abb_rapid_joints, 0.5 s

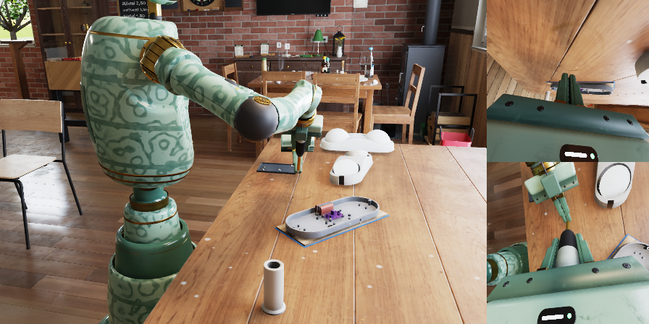R joints 58 60 -62 116 102 -69 4, 459 -182 177, 20 54 -82, 89 -44 -7, 30. L joints 66 3 -77 53 119 -74 126, 490 -98 68, -23 -63 -75, 94 -34 0, 2. Torso joints 330. Base. Camera -52 -1305 542, 26 91 -32, 96 -29 -2
T_ROB_R: MoveAbsJ [58.0,60.0,-61.6,115.6,102.4,-69.5,4.1], vmax, fine, tool0;
T_ROB_R: g_MoveTo 29.9;
T_ROB_L: MoveAbsJ [65.5,2.7,-76.9,52.8,119.4,-74.1,126.2], vmax, fine, tool0;
T_ROB_L: g_MoveTo 1.7;
Set_torso [330.4];
Set_base [0.0,0.0,0.0];

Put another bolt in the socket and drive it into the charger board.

T_ROB_R: MoveAbsJ [59.3,59.8,-63.0,115.2,102.6,-69.3,24.6], vmax, fine, tool0;
T_ROB_R: g_MoveTo 0.0;
T_ROB_L: MoveAbsJ [65.5,2.8,-76.8,53.0,119.5,-74.1,126.1], vmax, fine, tool0;
T_ROB_L: g_MoveTo 0.0;
